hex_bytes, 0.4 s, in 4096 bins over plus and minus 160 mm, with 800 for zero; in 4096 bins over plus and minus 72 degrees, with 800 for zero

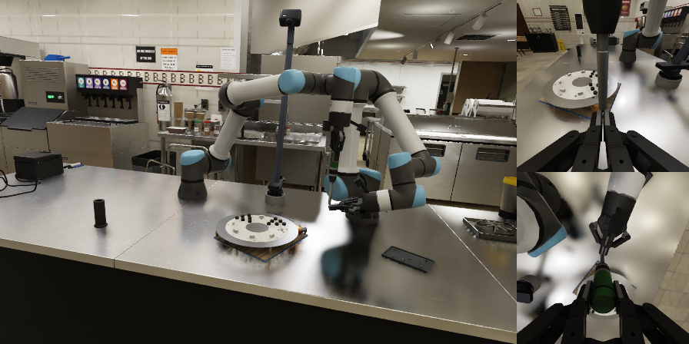R 286 199 1095, -1 100 -1, -4 -1 -100, 30. L 307 395 1087, -91 29 30, 31 1 95, 2. Camera 532, 1 25 97, 100 -5 0

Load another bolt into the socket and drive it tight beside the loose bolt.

80A80580A801813386FFF800800800800800800FFF
